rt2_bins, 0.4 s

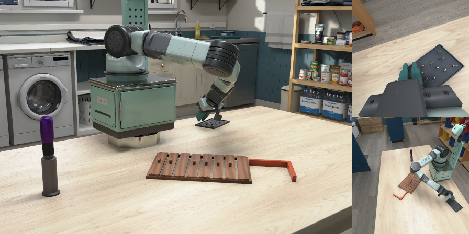R -29 361 799, -70 11 -71, 15 99 1, 11. Camera 1345 -840 1243, -77 59 -24, 61 79 1

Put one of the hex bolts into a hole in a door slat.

0 128 129 116 125 128 131 225
